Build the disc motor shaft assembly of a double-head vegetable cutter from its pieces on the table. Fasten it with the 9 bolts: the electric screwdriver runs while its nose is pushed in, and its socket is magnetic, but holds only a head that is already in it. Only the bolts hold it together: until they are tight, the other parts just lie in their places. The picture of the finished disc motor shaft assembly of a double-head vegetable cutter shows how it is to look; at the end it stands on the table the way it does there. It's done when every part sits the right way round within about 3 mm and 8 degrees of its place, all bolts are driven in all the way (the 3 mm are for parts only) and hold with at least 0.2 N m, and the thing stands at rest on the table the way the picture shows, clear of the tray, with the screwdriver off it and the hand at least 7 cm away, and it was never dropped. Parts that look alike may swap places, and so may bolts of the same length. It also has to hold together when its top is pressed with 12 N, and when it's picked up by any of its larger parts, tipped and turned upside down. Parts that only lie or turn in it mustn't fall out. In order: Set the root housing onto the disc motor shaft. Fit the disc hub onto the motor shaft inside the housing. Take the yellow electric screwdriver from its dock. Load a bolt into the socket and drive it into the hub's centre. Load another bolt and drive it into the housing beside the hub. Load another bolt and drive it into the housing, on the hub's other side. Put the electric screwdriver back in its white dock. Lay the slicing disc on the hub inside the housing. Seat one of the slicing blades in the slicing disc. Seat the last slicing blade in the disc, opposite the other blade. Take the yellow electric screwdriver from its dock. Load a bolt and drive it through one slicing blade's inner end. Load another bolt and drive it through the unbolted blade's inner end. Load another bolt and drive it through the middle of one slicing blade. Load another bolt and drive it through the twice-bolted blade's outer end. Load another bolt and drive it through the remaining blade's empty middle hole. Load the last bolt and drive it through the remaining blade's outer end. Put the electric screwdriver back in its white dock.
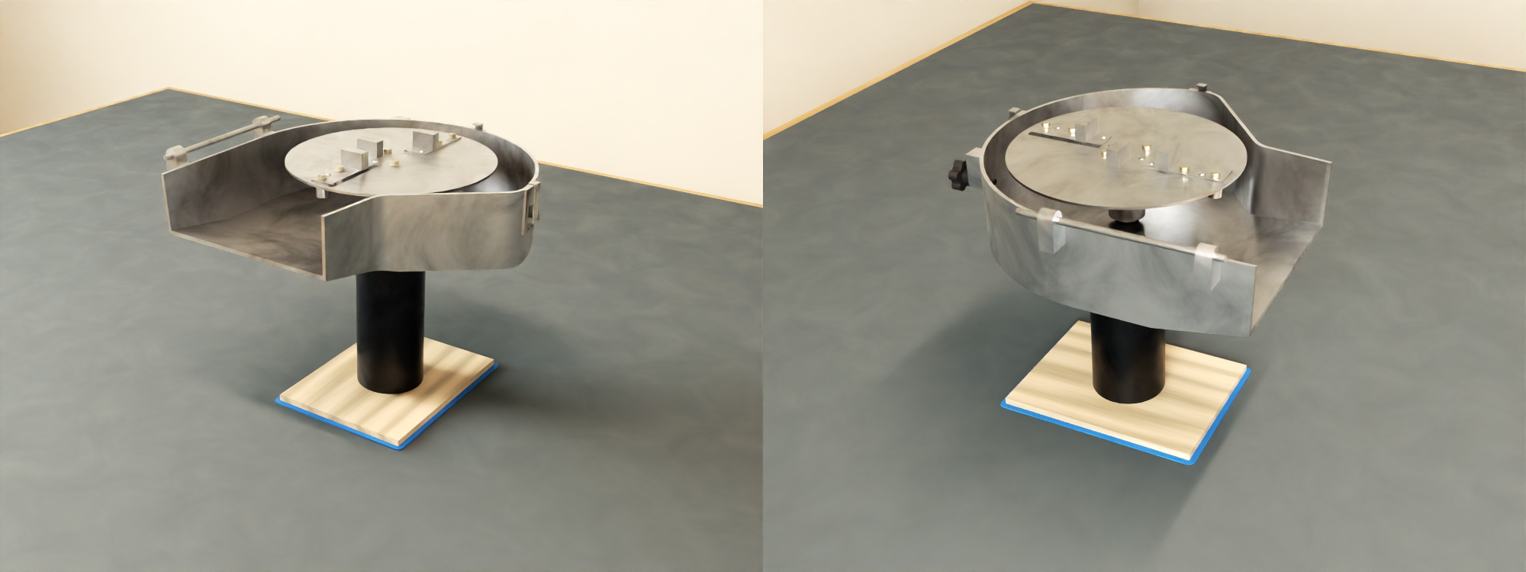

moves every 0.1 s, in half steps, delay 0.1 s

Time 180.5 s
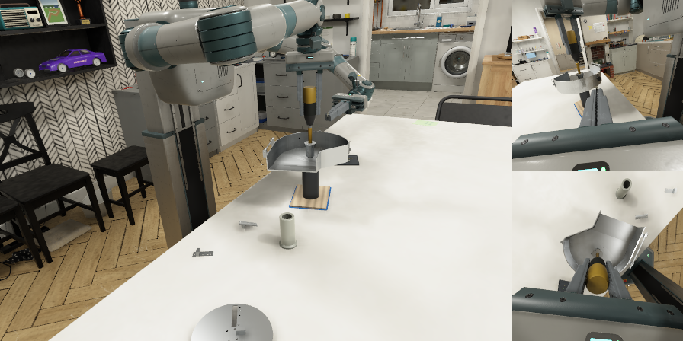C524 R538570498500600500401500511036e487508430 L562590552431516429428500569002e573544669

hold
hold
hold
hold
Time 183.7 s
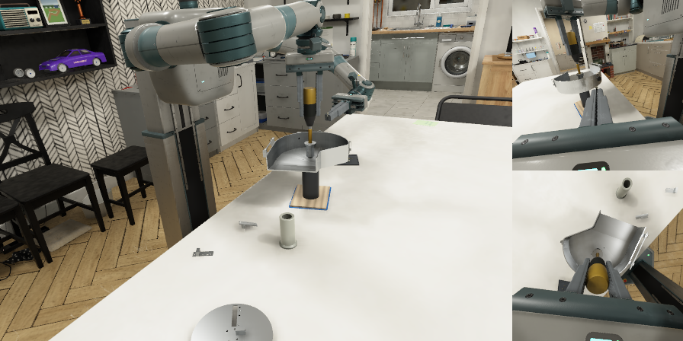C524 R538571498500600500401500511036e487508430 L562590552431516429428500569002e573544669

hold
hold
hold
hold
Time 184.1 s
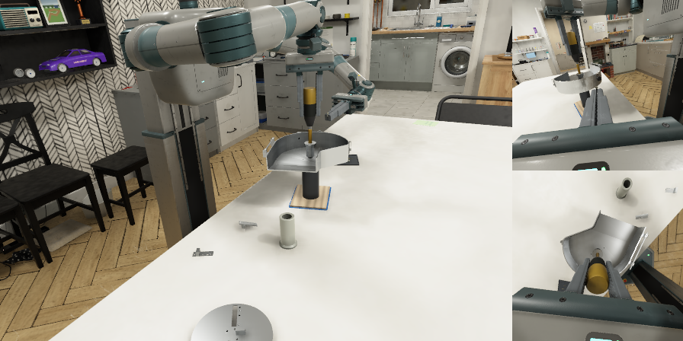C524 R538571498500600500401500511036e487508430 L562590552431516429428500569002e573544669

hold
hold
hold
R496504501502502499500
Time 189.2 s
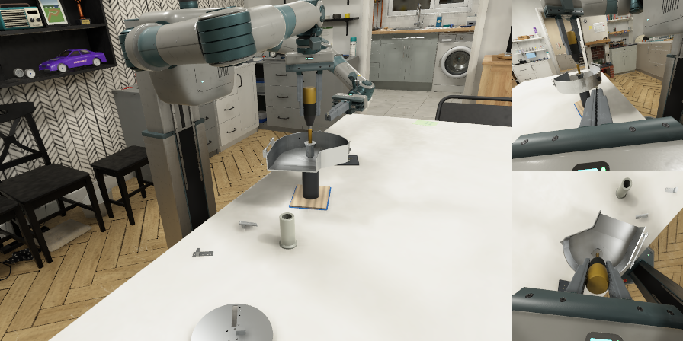C524 R538570498500600501401500511036e487508430 L562590552431516429428500569002e573544669

R497452502
R498450504502502499500
R504446515500508500500
R515442533500516500500
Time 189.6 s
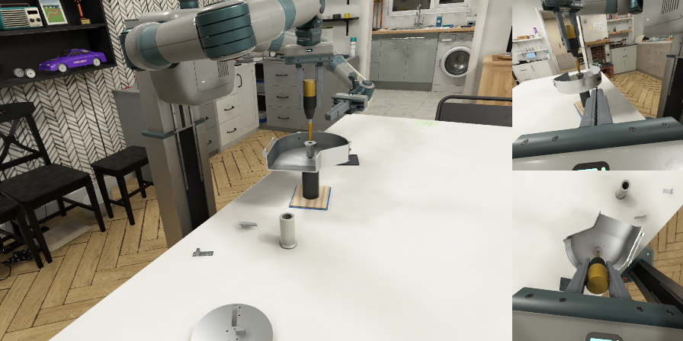C524 R537564498501600501401500511036e486505430 L562590552431516429428500569002e573543669

R530438565500528500500
R543440593500538500500
R552446614500544500500
R556456623499546498500
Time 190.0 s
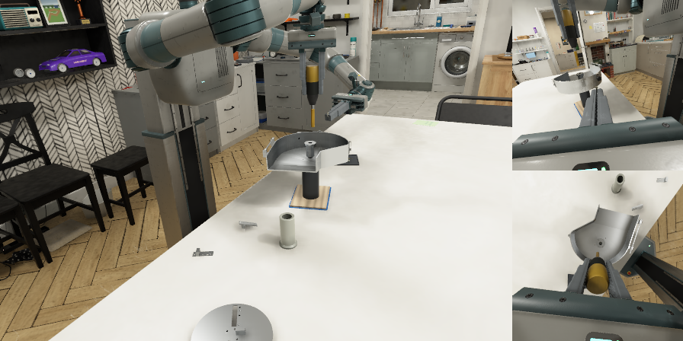C524 R542555507500600501403500524036e493498437 L562590552431516429428500569002e573543669

R556468626499548498500e578460612
R556480626500548497500
R559494626502548499500
R558510622502548499500
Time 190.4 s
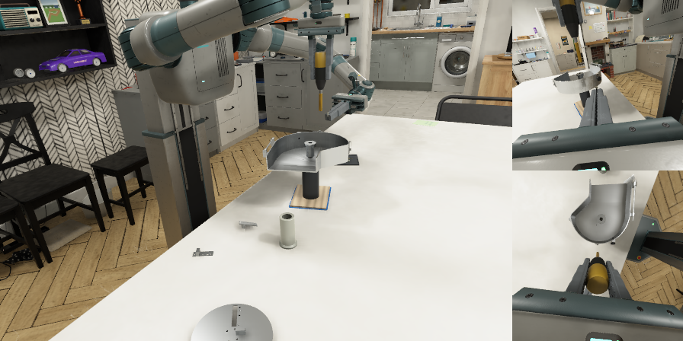C524 R552549527500600500413500549036e506491455 L562590552431516429428500569002e573543669

R552526611502544499500
R544536590500536497500
R525536556500522497500
R511526524
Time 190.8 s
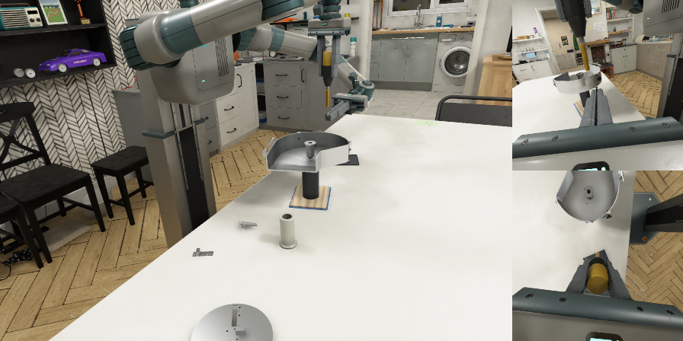C524 R561553546499600501428499569036e516491473 L562590552431516429428500569002e573543669

R501514504
R496504498
hold
hold
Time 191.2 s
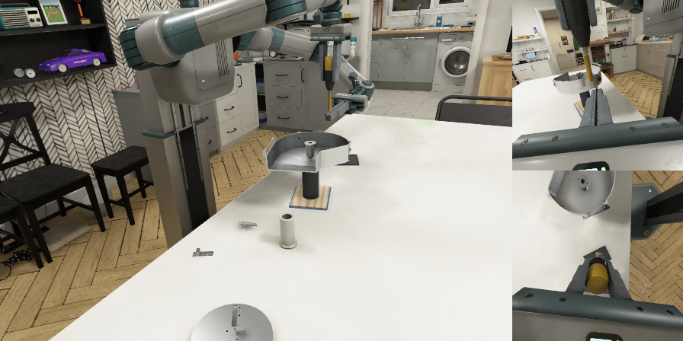C524 R562557549500600501431500572036e517493476 L562590552431516429428500569002e573543669

hold
hold
hold
R496498501
R496504511
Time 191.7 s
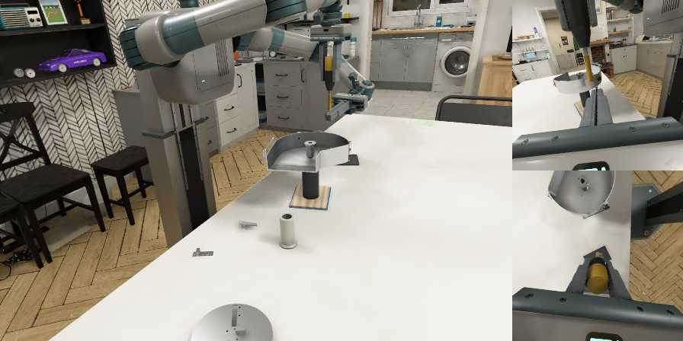C524 R563557549500600501431500572036e517493476 L562590552431516429428500569002e573543669

R495510519
R496512521
R497510515
R498506507
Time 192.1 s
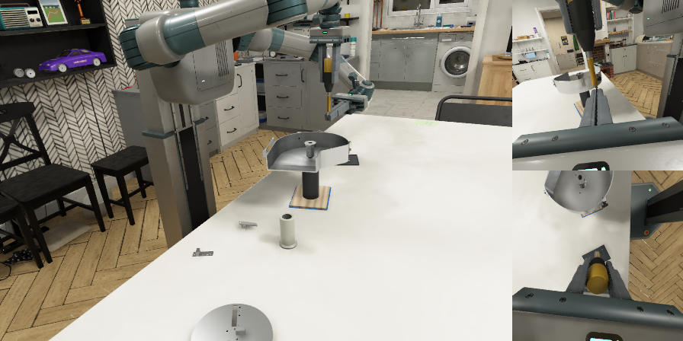C524 R562559552500600501431500572036e518493478 L562590552431516429428500569002e573543669

R497502502
R497500502
R494498502
R493498500
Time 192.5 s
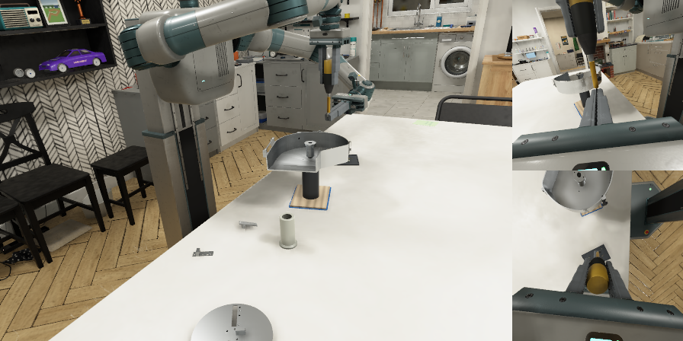C524 R562560552500600501431500572036e519494479 L562590552431516429428500569002e573543669

R492496499
R494496495
R498496494 L497496500
R500498497
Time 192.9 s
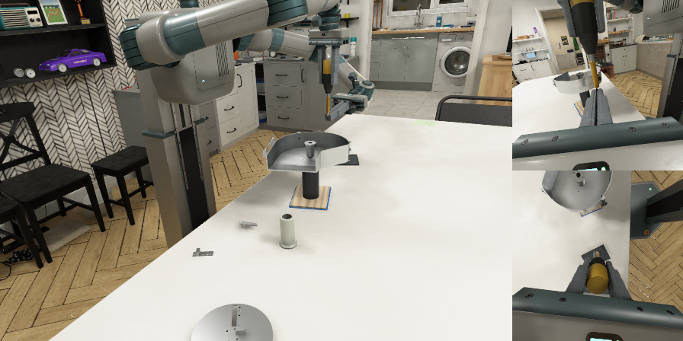C524 R562560552500600501431500572036e519494478 L562590552431516429428500569002e573543669

R501498502
R498498504
R495498504
R493498500
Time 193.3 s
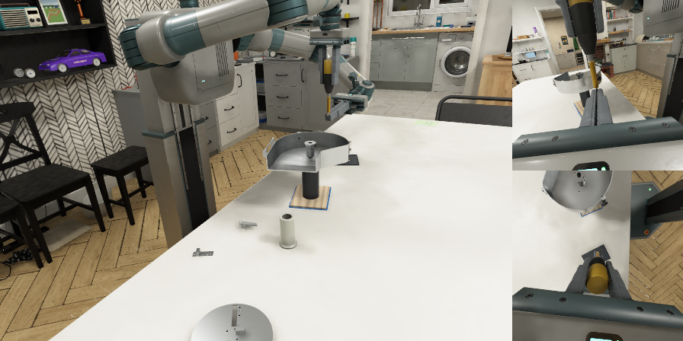C524 R562560552500600501431500572036e519494479 L562590552431516429428500569002e573543669

hold
R495498496
R498498497500490500500 L497496500498500501500
R499498498500460500500 L497496500
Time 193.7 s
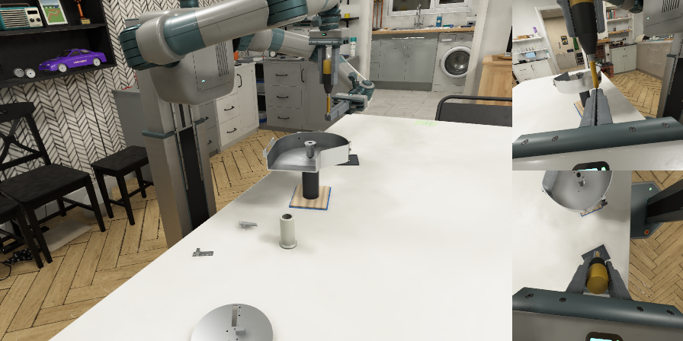C524 R562560552501600501431500572036e519494478 L562590552431516429428500569002e573543669

R497498500500426500500
R497498502500402500500
R496500501500392500500
R497500500500390500500
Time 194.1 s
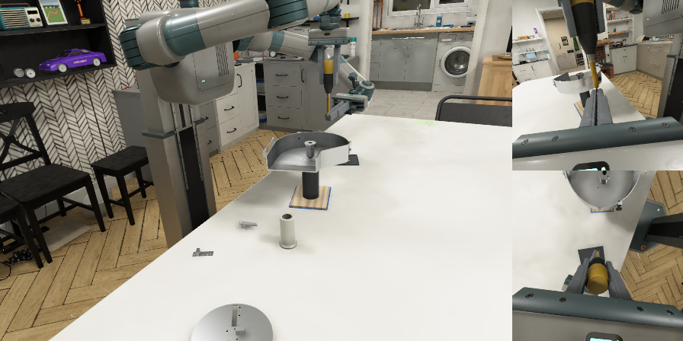C524 R562560552500600501408500540036e519496478 L562590552431515429428500569002e573543669

R497498500502388499500
R497498500502388499500
R497500500502388499500
R497500500500390500500
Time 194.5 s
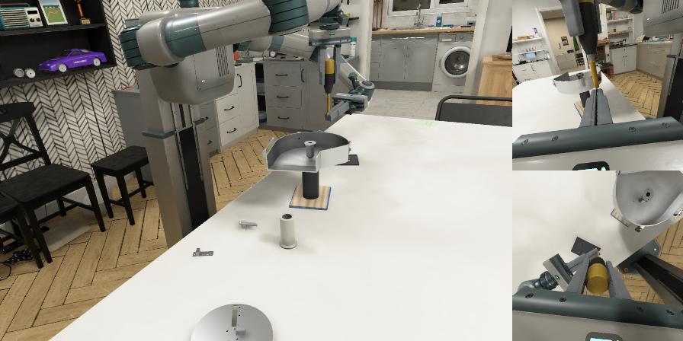C524 R562560552500600502401500486036e519499478 L562590552431516429428500569002e573543669

R497500500500400500500
R498500501499430498500
hold
hold
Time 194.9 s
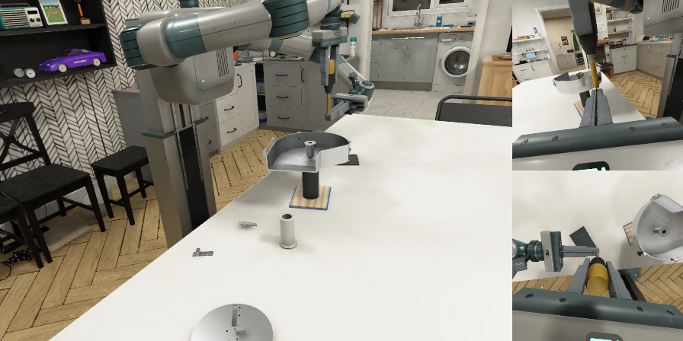C524 R562560552499600501426500433036e520501479 L562590552431516429428500569002e573543669

hold
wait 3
R496498498
R496496495
R496494495
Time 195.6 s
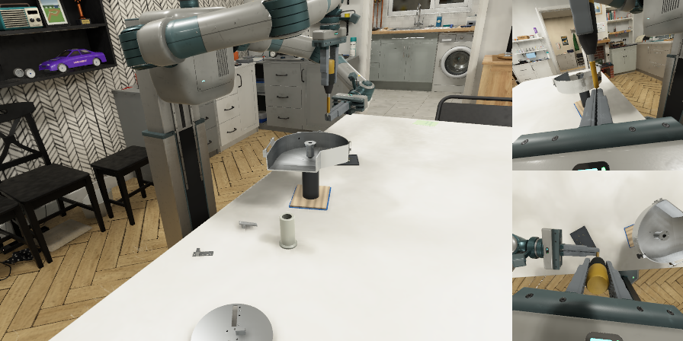C524 R562560553500600501428501431036e520501479 L562590552431516429428500569002e573543669

R499496498
R498498501500500500500
R496498505
R494498502
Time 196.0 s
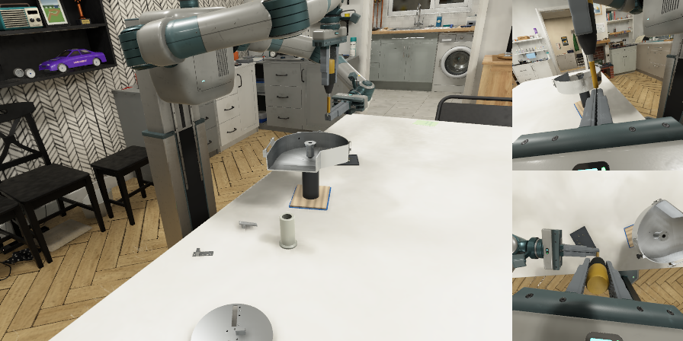C524 R563560552500600501428500431036e520501479 L562590552431515429428500569002e573543669

R493498500
R492498496
R496498495
hold
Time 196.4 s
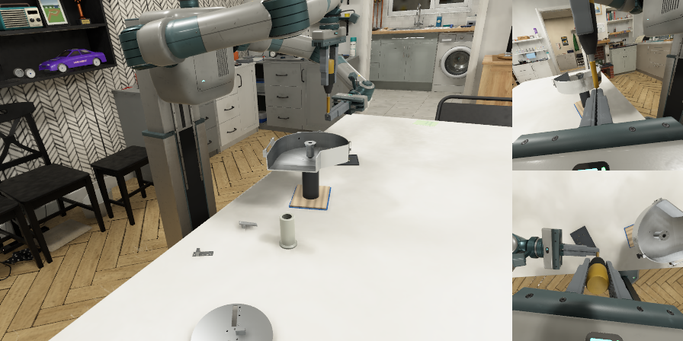C524 R562560552500600501428501431036e520501478 L562590552431516429428500569002e573543669

R500498500
hold
R497498502
R496498501500518500500
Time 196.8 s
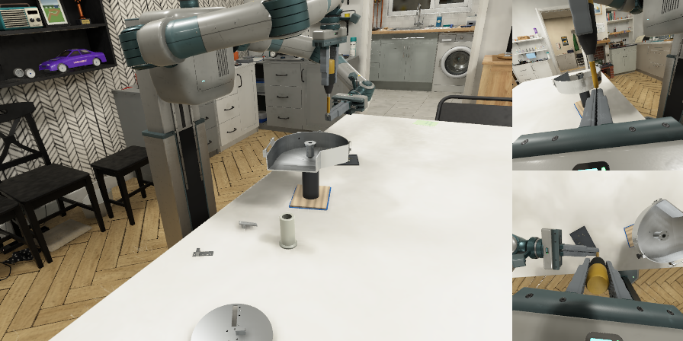C524 R562560552499600501428500431036e520501479 L562590552431516429428500569002e573543669

R496498501502552499500
R496498498502584499500
R496498498500602500500
R496498498500610500500
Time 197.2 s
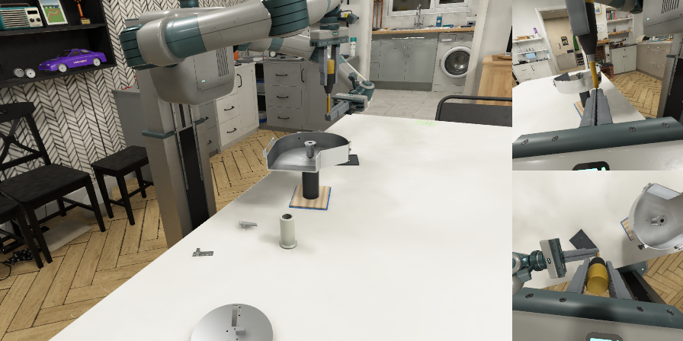C524 R562560552500600501411501455036e520500478 L562590552431516429428500570002e573543669

R497498500500610500500
R497498500500612500500
R496498498500612500500
R496498498500612500500
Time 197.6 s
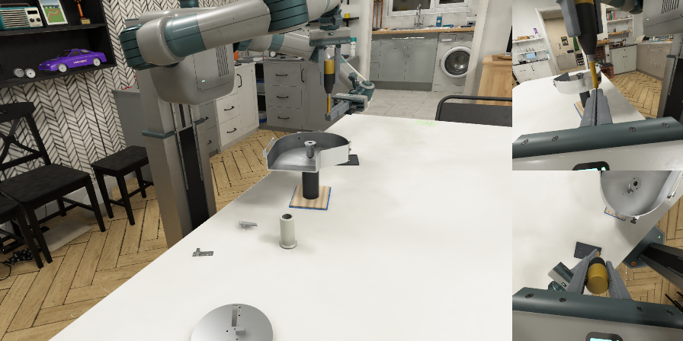C524 R562560552500600501401500516036e519498478 L562590552431515429428500570001e573543669

R494500499500610500500
R494500499500592500500
R494500499500560500500
hold
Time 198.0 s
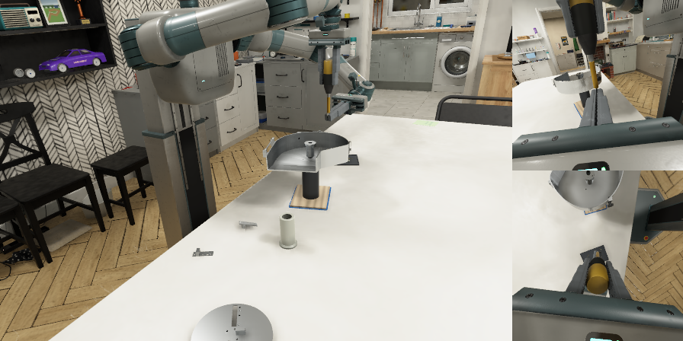C524 R562560552500600501426500567036e519495478 L562590552431516429428500570002e573543669

hold
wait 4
R496496501
R497494502
R495494504
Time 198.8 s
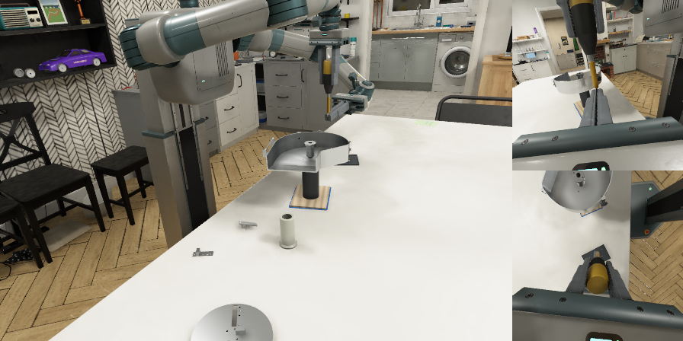C524 R562560552500600501431500573036e519495478 L562590552431516429428500570002e573543669

R494496502
R494498499
R496498495
R499498496
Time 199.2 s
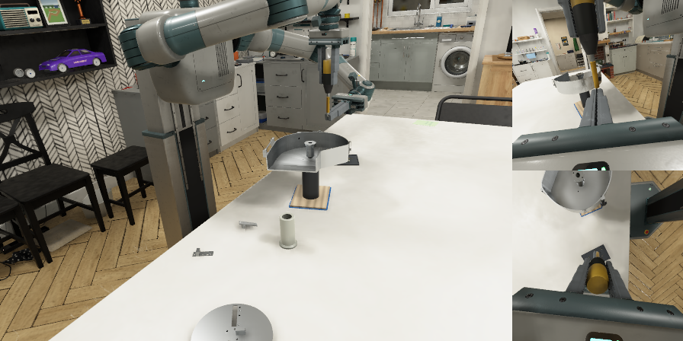C524 R562560553500600501431500573036e519494479 L562590552431515429428500569002e573543669

R500498497
R498498501
hold
R494498502
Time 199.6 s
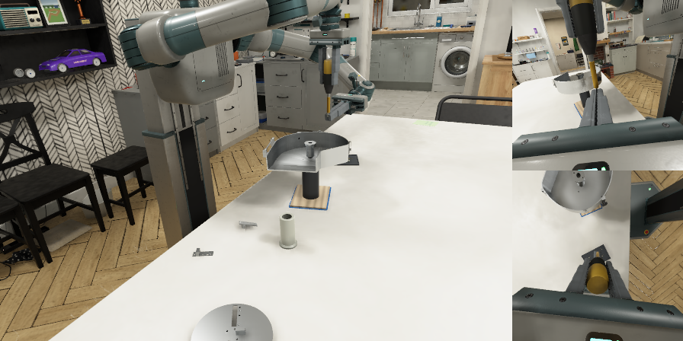C524 R562560552500600501431500573036e519495478 L562590552431515429428500569002e573543669

hold
R494498499
R496498498500498500500
R498498497500472500500
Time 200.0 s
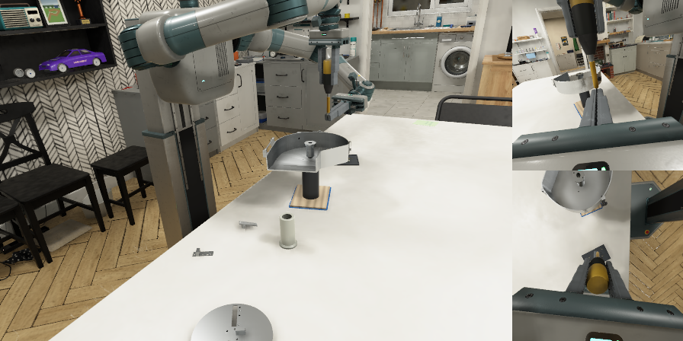C524 R562560552501600500431500573036e519494479 L562590552431516429428500570002e573543669

R497498500500438500500
R497498500500408500500
R497498500500394500500
R497498500500390500500
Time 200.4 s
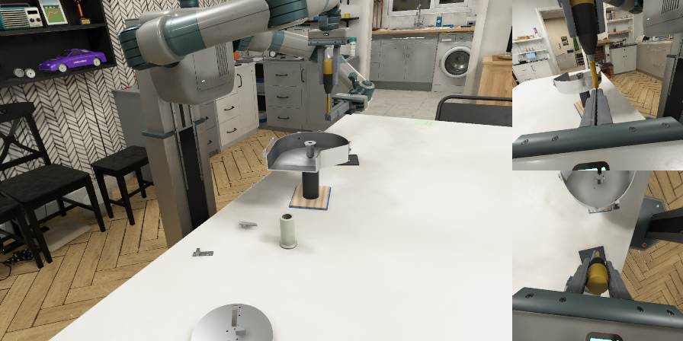C524 R562560552500600501411500545036e519496478 L562590552431516429428500569002e573543669

R499498498502390499500
R498498501502388499500
R497500500502388499500
R497500500500388500500
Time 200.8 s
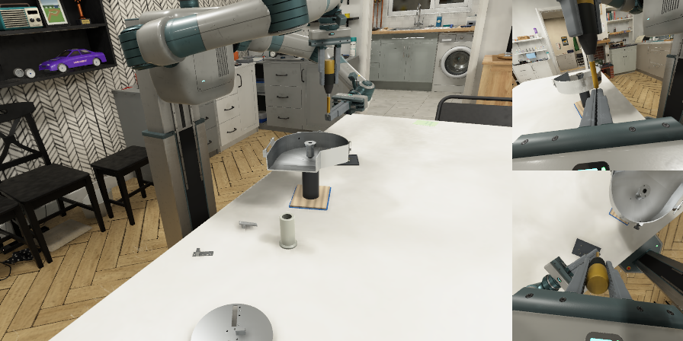C524 R562560552500600501401500485036e519498478 L562590552431516429428500569002e573543669

R497500500500392500500
R497500500500418500500
R496500501500452500500
R496498501500480500500
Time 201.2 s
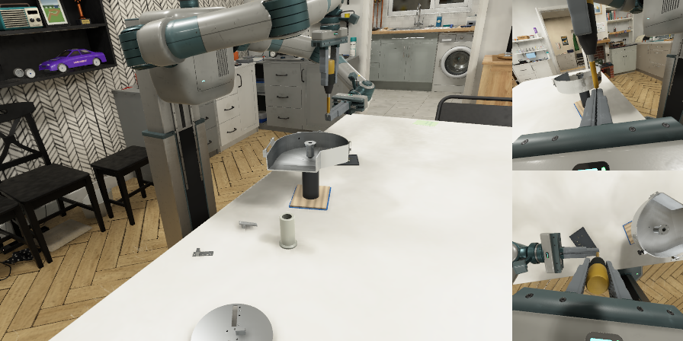C524 R562560552499600502424501435036e520501478 L562590552431516429428500569001e573543669

hold
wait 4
R498496497
hold
R499496498
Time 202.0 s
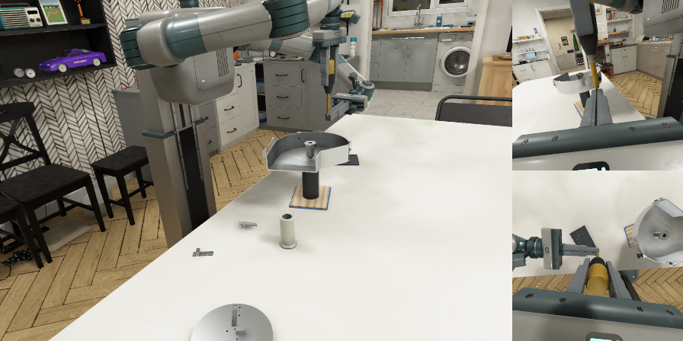C524 R562560552499600501428500431036e520501479 L562590552431516429428500569001e573543669

R498496501
R495496504
R492498503
R493498500
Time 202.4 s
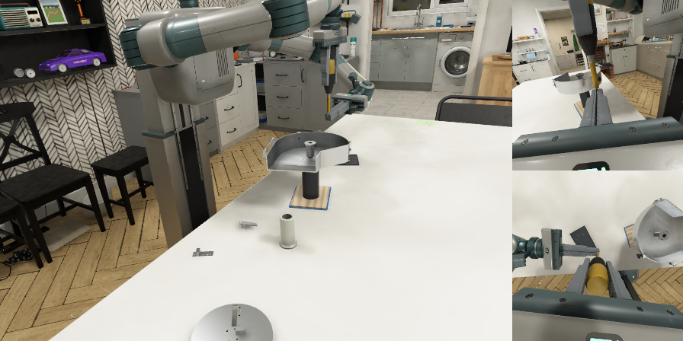C524 R563560552499600501427500431036e520501479 L562590552431515429428500570001e573543669

R493496498
R496496495
R499496496
R502498499
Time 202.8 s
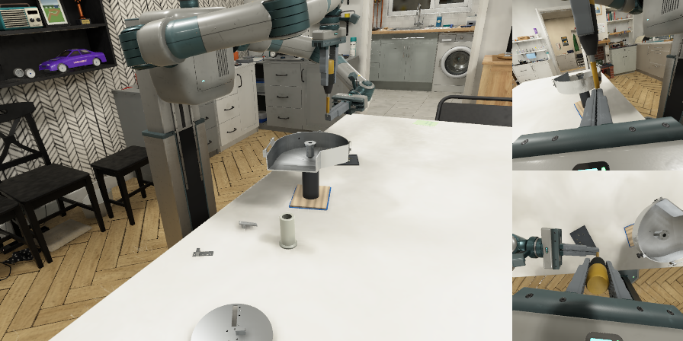C524 R562560552499600502427501431036e520501478 L562590552431515429428500569001e573543669

R500498503
R495498504
hold
R492496499
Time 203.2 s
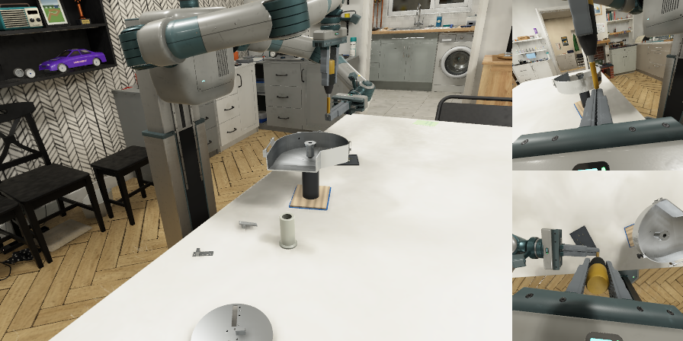C524 R563560553499600501427500431036e520501479 L562590552431515429428500569002e573543669

hold
R495498496
R498498497500508500500
R499498498500538500500
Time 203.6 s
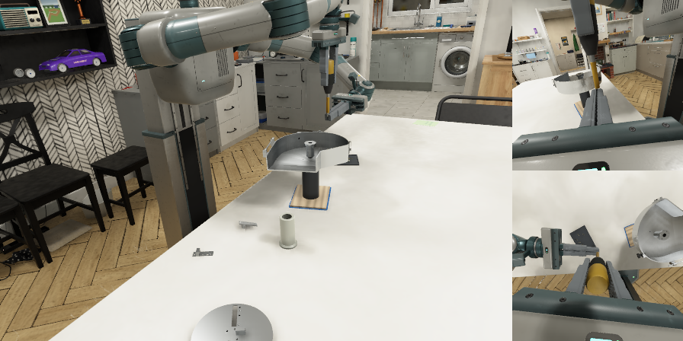C524 R562560552499600502427501431036e520501478 L562590552431515429428500569002e573543669

R497496500499572498500
R497496500499596498500
R496498501499606498500
R497498500502610499500
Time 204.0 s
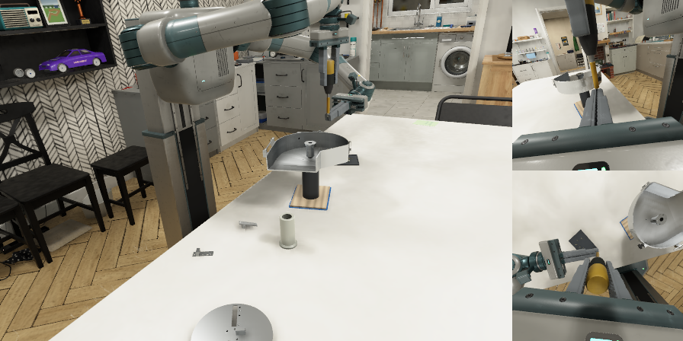C524 R562560552500600501410500457036e520500478 L562590552431515429428500569002e573543669

R497498500502612499500
R496498498500612500500
R496498498500612500500
R494498499500612500500
